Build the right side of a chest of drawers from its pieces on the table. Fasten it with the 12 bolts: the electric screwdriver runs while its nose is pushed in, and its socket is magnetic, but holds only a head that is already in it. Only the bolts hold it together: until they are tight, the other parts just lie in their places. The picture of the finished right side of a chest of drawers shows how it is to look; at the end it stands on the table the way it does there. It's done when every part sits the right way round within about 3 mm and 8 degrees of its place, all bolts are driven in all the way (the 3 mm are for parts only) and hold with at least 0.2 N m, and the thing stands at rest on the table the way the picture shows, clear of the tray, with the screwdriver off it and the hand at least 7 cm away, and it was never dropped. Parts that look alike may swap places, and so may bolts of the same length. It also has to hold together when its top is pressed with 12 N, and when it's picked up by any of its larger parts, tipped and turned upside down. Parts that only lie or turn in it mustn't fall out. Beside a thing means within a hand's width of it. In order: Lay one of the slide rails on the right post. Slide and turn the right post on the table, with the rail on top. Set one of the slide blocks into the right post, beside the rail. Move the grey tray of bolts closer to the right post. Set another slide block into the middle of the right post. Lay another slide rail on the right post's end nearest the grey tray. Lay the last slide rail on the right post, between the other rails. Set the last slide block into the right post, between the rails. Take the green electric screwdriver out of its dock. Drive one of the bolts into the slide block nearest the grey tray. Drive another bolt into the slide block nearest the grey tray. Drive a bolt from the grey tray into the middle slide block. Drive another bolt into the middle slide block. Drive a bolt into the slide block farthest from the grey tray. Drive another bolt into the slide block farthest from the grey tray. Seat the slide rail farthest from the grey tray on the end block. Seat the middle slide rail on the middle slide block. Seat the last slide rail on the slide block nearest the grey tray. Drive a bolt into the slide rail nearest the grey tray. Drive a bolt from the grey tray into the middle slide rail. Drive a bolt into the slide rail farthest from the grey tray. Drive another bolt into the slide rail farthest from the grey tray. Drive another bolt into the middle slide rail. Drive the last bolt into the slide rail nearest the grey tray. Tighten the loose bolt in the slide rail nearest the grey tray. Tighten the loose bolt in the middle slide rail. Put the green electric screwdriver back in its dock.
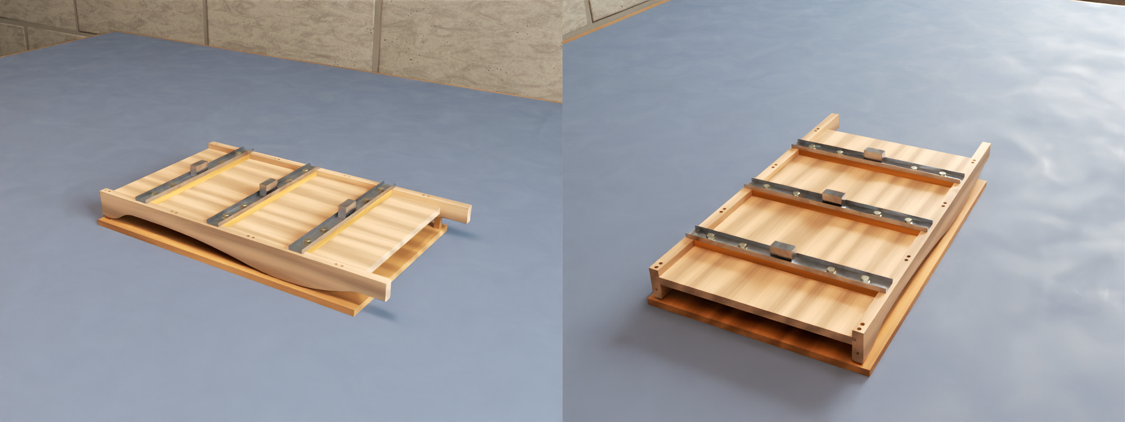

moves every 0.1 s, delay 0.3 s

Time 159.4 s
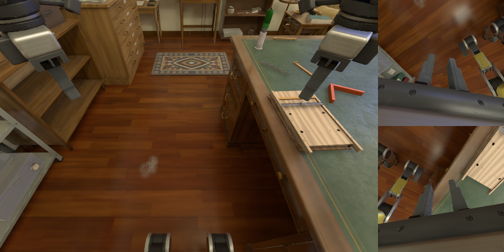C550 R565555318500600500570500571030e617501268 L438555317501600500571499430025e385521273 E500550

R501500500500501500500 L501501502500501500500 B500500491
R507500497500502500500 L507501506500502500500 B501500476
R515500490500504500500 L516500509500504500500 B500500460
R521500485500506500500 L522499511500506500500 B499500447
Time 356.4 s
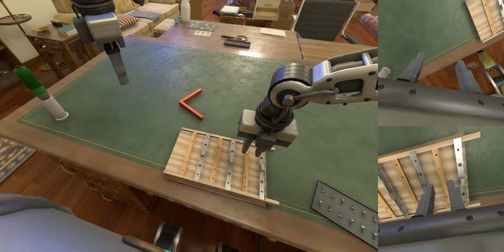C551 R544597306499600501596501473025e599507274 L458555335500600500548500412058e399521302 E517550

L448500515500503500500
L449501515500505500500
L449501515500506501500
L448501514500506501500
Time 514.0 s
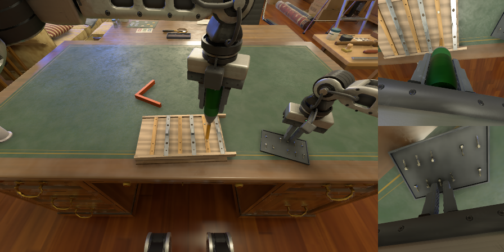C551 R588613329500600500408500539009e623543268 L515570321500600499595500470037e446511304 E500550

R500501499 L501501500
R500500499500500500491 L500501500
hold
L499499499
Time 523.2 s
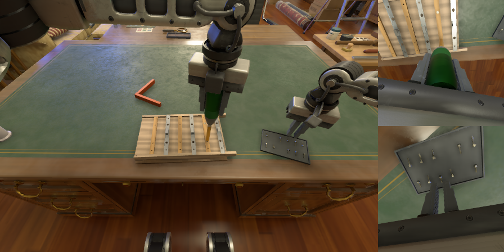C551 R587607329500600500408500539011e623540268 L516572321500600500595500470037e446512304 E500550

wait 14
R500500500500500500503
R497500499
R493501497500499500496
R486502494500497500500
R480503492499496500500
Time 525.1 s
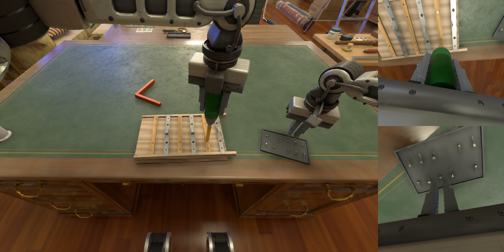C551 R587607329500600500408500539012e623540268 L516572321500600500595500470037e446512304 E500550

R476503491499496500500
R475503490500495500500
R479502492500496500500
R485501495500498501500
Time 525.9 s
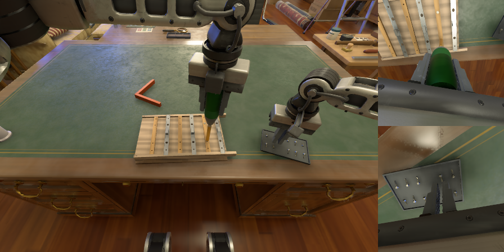C551 R573609324500600500405500531007e621542271 L516572321500600499595500470037e446512304 E500550

R500500500
hold
hold
hold
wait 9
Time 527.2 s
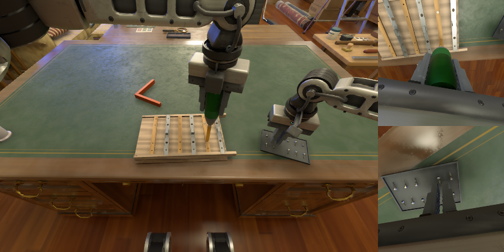C551 R572609323500600500405500530007e621542271 L516572321500600499595500470037e446512304 E500550

R500502500500498500500
R500506499500497500500
R500509499500496499500
R501509500500496499500
R501507501
R501505500
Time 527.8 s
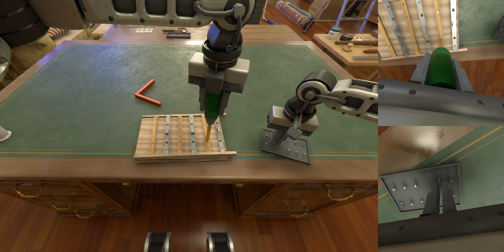C551 R572611323500600500404500527007e621543271 L516572321500600500595500470037e446512304 E500550

R501504500
R500503500
hold
hold
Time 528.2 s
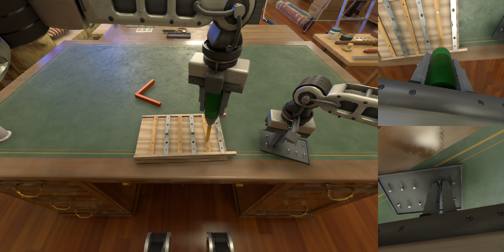C551 R573614323501600499403501525007e620544272 L516572321500600499595500470037e446512304 E500550

R500501500500500500493
hold
hold
hold
hold
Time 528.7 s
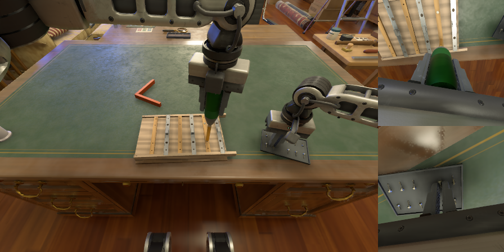C551 R573614324501600500403501525002e620544272 L516572321500600500595500470037e446512304 E500550

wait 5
R500500500
R500497499
R499494499
R500489500
R500487500
R500488500
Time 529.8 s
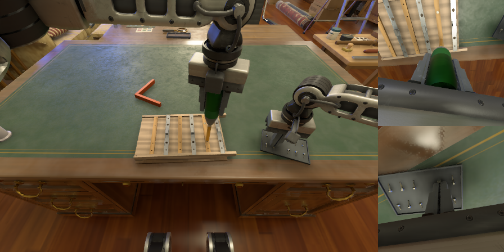C551 R573613323501600500403501525001e620544272 L516572321500600499595500470037e446512304 E500550

R500491500
R501495500
hold
hold
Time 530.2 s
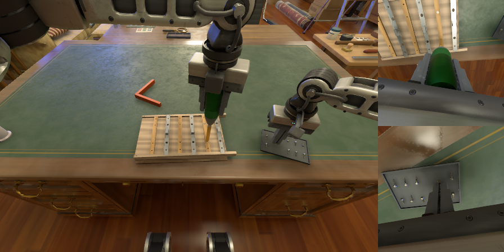C551 R573608323501600500403501525001e621542272 L516572321500600499595500470037e446512304 E500550

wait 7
R499496500 L500500500
R499490500 L500501499
R497486500499501501500 L500502499
R495484501498503503500 L500502500
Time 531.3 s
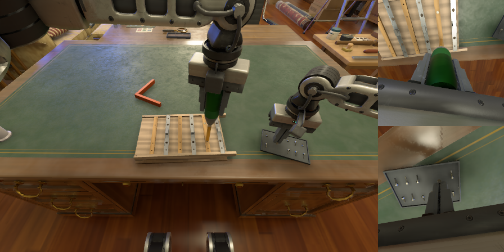C551 R573607323501600500403501525001e621542271 L516572321500600499595500470037e446512304 E500550

R492484502497506504500 L500503500
R489487502496510505500 L500504499
R486491502494512507500 L500505499
R483495502493513509500 L500506500
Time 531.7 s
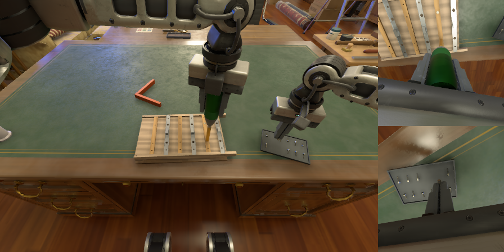C551 R571601324498600498404499528001e621541272 L516573321500600500595500470037e446512304 E500550

R481497502493514509500e495500507
R481497503493515509500
R481497503493515509500
R481497502493514509500 L501505500
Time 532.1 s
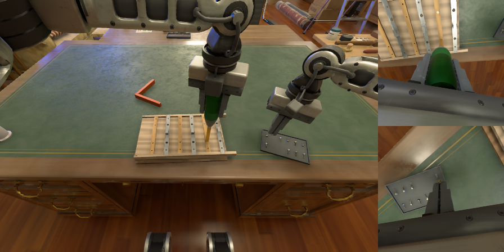C550 R564598324486598490411492546001e619541275 L516574321500600500595500470037e446513304 E500550

R481497503494514509500
R482497503494514509500
R482496503493514509500 L500504500
R482496504493515509500
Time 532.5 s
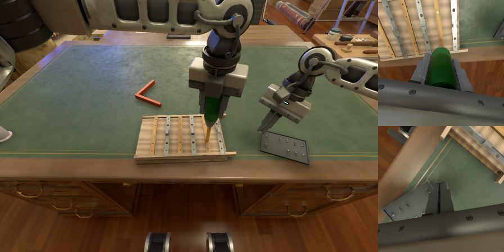C550 R556597325470594484425487565001e617542277 L516574321500600500595500470037e446513305 E500550

R481496504493515509500 L499504500
R481496504493514509500 L500504499
R481496505493514509500 L500504499
R481497505493514509500 L500504500
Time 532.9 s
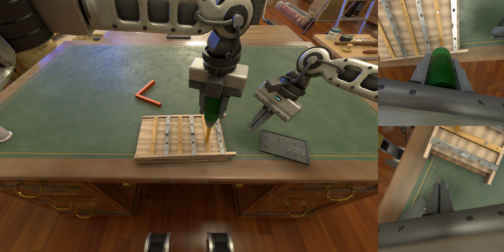C550 R548595327454587483443486581001e616544278 L516575321500600499595500470037e447513305 E500550

R481497505493514509500
R482497504493514509500 L500505500
R482497504493514509500
R483498505494514508500
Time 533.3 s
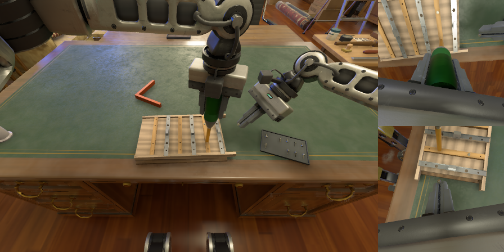C550 R539594328440578485464489593001e615547278 L516575321500600500595500470037e446513305 E500550

R484500505494512507500
R485504504495510506500
R487508503497507504500
R489512502499504503500 L500505499
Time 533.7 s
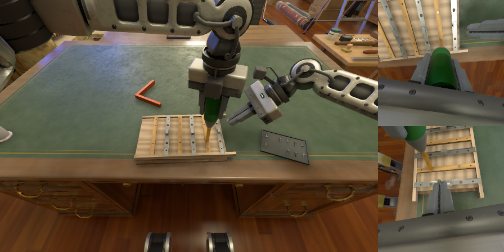C550 R532593330428569492485496599001e615550278 L516575321500600500595500470037e446513305 E500550

R492513501
R494512501
R496509500e497500504
R498507500
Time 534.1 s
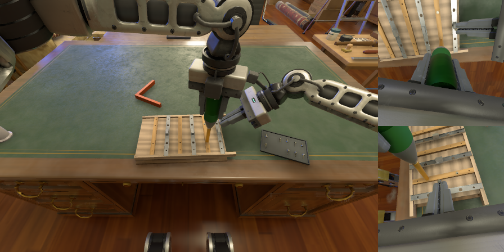C550 R526597331424564496494499600001e614553278 L516575321500600500595500470037e446513305 E500550

hold
R500501500499500500500
hold
hold
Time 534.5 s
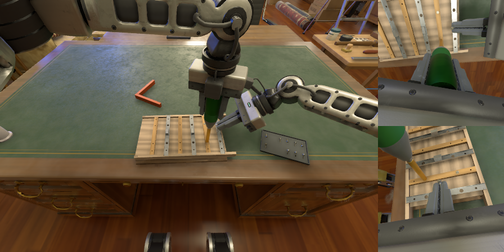C550 R525600331424564496494499600001e612554279 L516575321500600500595500470037e446513305 E500550

hold
L500504500
hold
L500505500
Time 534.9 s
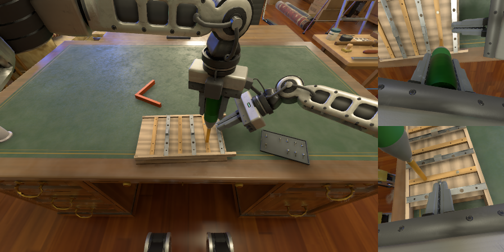C550 R524600331424564495494500600001e612554279 L516575321500600500595500470037e446513305 E500550

hold
hold
hold
hold
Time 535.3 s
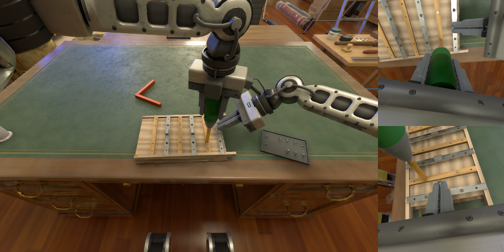C550 R524600331424564495494500600001e612554279 L516575321500600500595500470037e446513305 E500550

hold
hold
hold
hold
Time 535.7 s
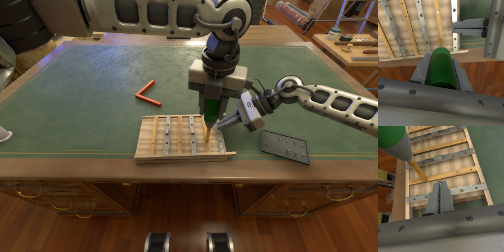C550 R524600331424564495494500600001e612554279 L516575321500600500596500471037e446513305 E500550

hold
hold
hold
hold
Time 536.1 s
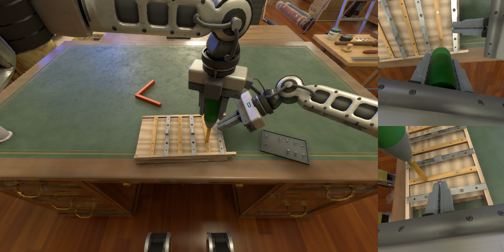C550 R525600331424564495494500600001e612554279 L516575321500600500595500470037e446513305 E500550

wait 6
R500502500 L500503500
R500504501 L499500500
R499506501 L499499500
R499505500 L500499500
R500503499 L501499500
L501498500
L500495500
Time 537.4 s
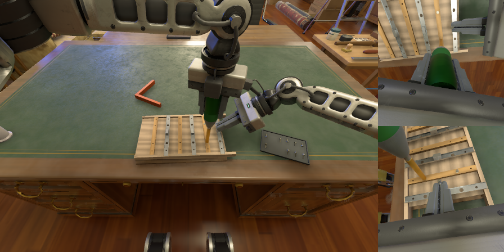C550 R524601331424564495494500600001e612555279 L515575321500600499595499470037e446513305 E500550

L500492500
L500488500
L498486500
R501498500 L493483502
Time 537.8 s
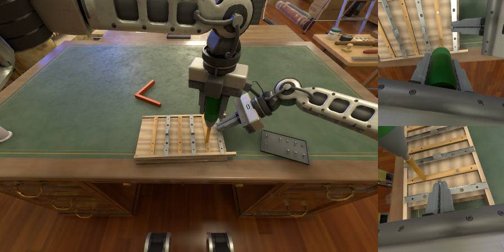C551 R524602331423564495494500600001e612555279 L516574321500600499595500470037e446513304 E500550

R501492500 L487477504
R499485501500500501500 L478472505
R496480501500499503500 L469469506
R489480501499498507500 L465471507
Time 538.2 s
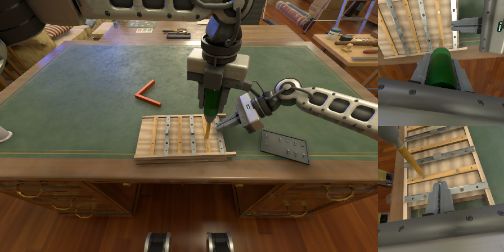C551 R524602331424564495494500600001e612555279 L514569321500600499595500470037e445510304 E500550

R482482500499498511500 L466475508
R477488500498497514500 L473481507
R473493500498496517500 L481486505
R470496499498496518500 L489492503
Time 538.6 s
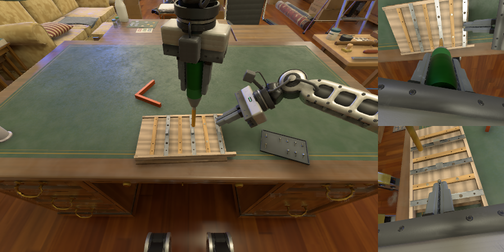C551 R522594331420560494492500600001e612554279 L502556324501600499595499470037e434505301 E500550

R469497499498496518500
R469497499498497516500
R470499499499497513500
R474500498499498510500
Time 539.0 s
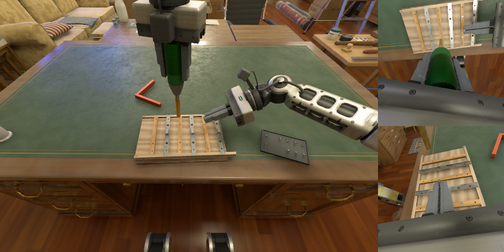C551 R511590331409540487487501599001e606561282 L493550326500600499595499470037e427503299 E500550

R479501497499499507500
R485501498
R489501498500500501500
R494500499
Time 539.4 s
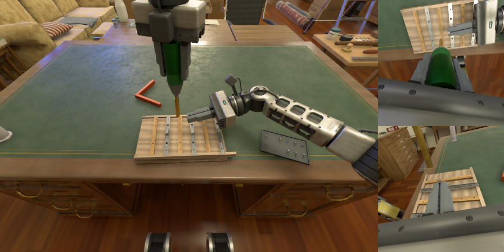C551 R498590330404520482482501598001e596570284 L493550326500600499595500470037e427503299 E500550

hold
hold
hold
hold
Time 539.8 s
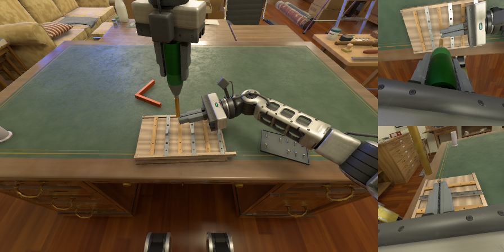C551 R493590330403517482482500598001e592573284 L493550326500600499595500470037e427503299 E500550

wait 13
L499500502
L499502503
L499504505
L500504506
L501503505
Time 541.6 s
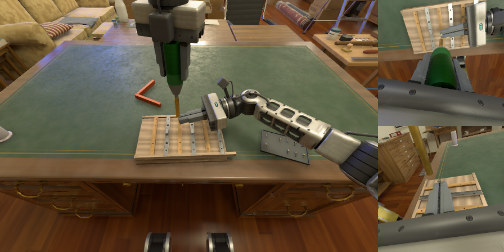C551 R493590330403517482482500598001e592572284 L493551327500600499595500470037e427504299 E500550

L501502504
L500502502
L500503500501501500500
L500503500501509500500
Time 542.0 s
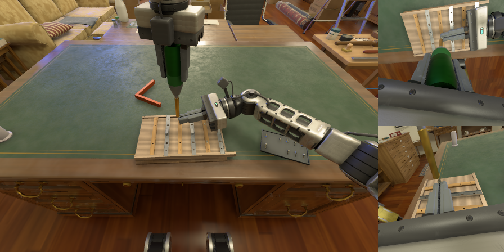C551 R493590330403517482482500598001e592572284 L493553329500600499595500470037e428505299 E500550

L500502500500516500500
R500498500 L499501500499519500500
L498501499500519500500
L499501499500519500500
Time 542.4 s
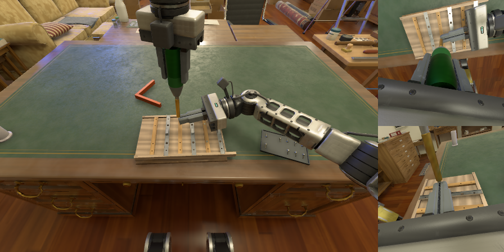C551 R493590330403517482482500598001e592572284 L493554329500600500592500461037e428506300 E500550

L500501500500519500500
L501501501500519501500
L500501501500520500500
L499501500499520500500
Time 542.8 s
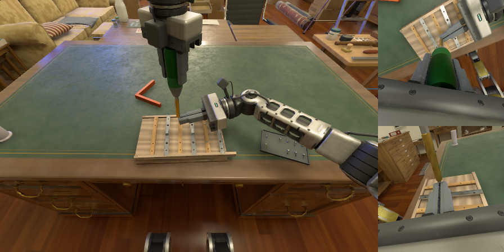C551 R493590329403518482482500598001e593572284 L493554329501600500578500437037e427507300 E500550

L498502499499519500500
L499502499500519500500e500500500
L500501499500519500500
L501501500500519500500
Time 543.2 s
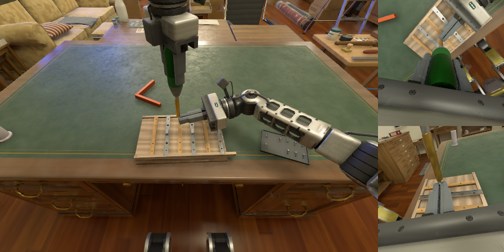C551 R493590329403517482482500598001e593572284 L493554330500600500556499417037e427509301 E500550

L500502500500519500500
L499502500499519500500
L499501500499520500500
L500501500500520501500
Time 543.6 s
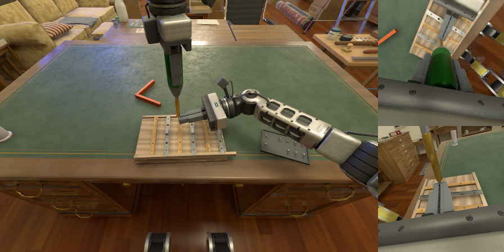C551 R493590330403517482482500598001e593572284 L493554330501600500530500404037e427509301 E500550

L500502499500519501500
L500501499500519500500
L500501499499517500500
L500502500499510500500
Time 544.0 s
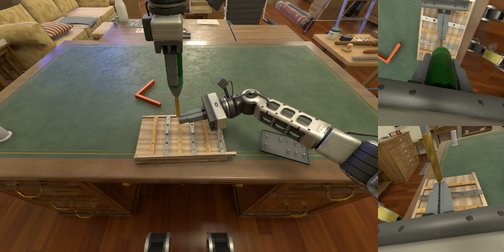C551 R493590330403517482482500598001e593572284 L493554330500600500500500400037e427510301 E500550

L500504500
hold
L500503500500500501500
hold
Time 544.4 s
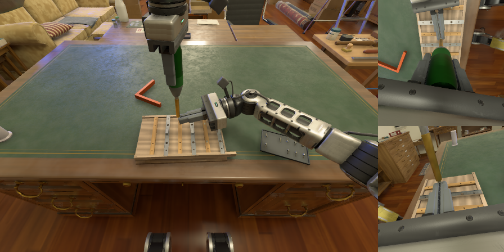C551 R493590330403517482482500598001e593572284 L493554330501600499480499402037e427511301 E500550

hold
hold
hold
L499502499
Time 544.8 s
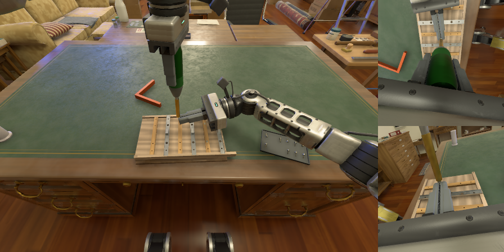C551 R493590330403518482482501598001e593572284 L493554330500600499480499402037e427511301 E500550

hold
hold
hold
L499499499
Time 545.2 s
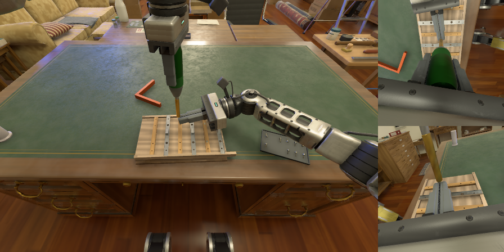C551 R493590329403518482482500598001e593572285 L493554330501600500480500402037e427511301 E500550

L499496499
L497494500
L494492501
L493491502
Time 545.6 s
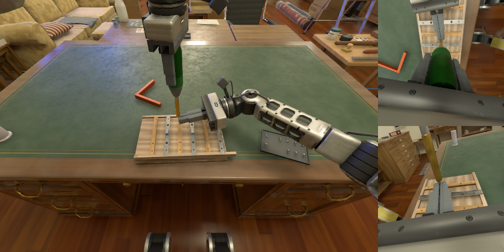C551 R493590330403517482482500598001e593572285 L492554330500600500480500402037e427511301 E500550

R500503499 L494493502
hold
L499498500
hold
